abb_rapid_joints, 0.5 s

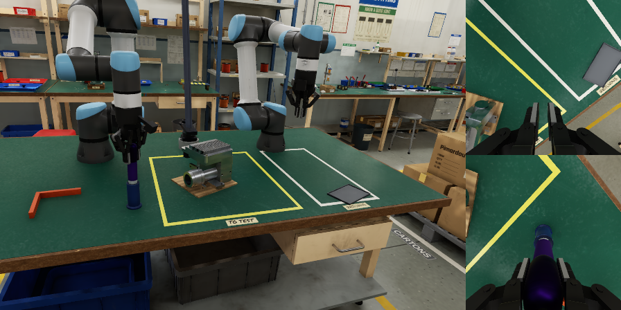R joints 1 -1 116 116 89 -44, 511 -278 181, 2 1 -100, 71 -71 0, 34. L joints -7 -17 113 96 90 -51, 440 331 290, 0 0 -100, 70 71 0, 11. Camera 1445 -292 544, -88 32 -36, 32 95 7
T_ROB_R: MoveAbsJ [0.6,-0.8,116.3,116.5,89.3,-44.4], vmax, fine, tool0;
T_ROB_R: g_MoveTo 33.6;
T_ROB_L: MoveAbsJ [-6.8,-16.9,112.7,95.9,90.0,-51.5], vmax, fine, tool0;
T_ROB_L: g_MoveTo 11.0;

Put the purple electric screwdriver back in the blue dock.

T_ROB_R: MoveAbsJ [0.4,-0.7,116.3,116.2,88.7,-44.6], vmax, fine, tool0;
T_ROB_R: g_MoveTo 55.8;
